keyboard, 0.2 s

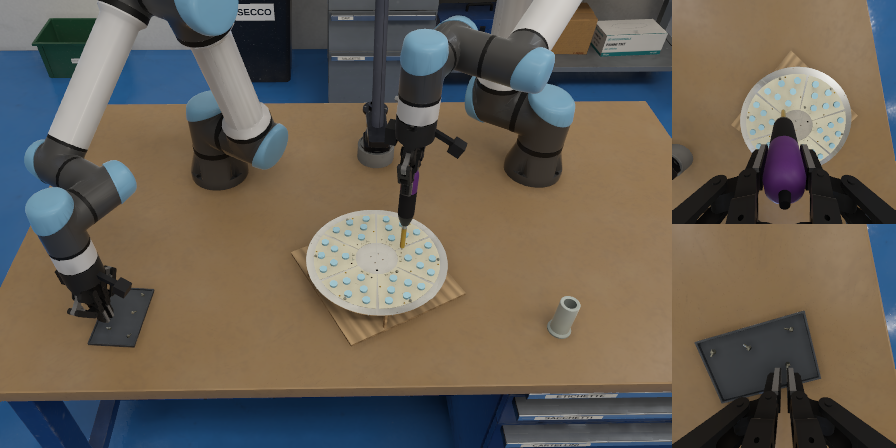R -463 975 733, 7 100 -2, -33 0 -94, 6. L 149 768 902, 0 100 -1, -36 -1 -93, 35. Camera 1034, 0 70 71, 100 0 0

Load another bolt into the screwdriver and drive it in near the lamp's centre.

R> a10 f9 s1 i1 e2 j3 z2 L> x10
